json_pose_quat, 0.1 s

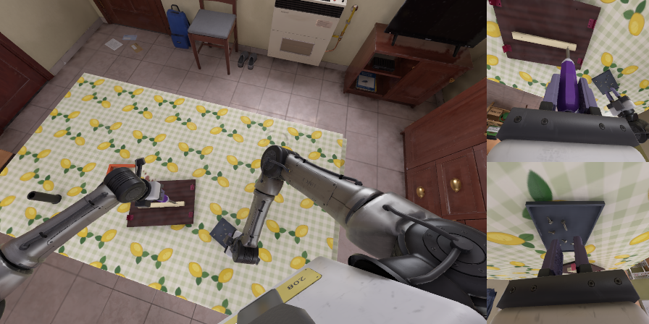R 197 40 47, 31 22 -92, -58 82 0, 22. L 460 197 246, 1 -1 -100, -43 -90 0, 29. Base. Camera 209 -27 876, 32 -17 -93, -48 -88 0
{"right": {"position": [0.197, 0.040, 0.047], "rotation": [0.185, -0.298, 0.935, 0.060], "gripper": 0.022}, "left": {"position": [0.460, 0.197, 0.246], "rotation": [0.003, 0.976, -0.220, 0.005], "gripper": 0.029}, "base": [0.000, 0.000, 0.000]}

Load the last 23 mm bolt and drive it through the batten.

{"left": {"position": [0.461, 0.196, 0.245], "rotation": [0.003, 0.976, -0.220, 0.004], "gripper": 0.000}}
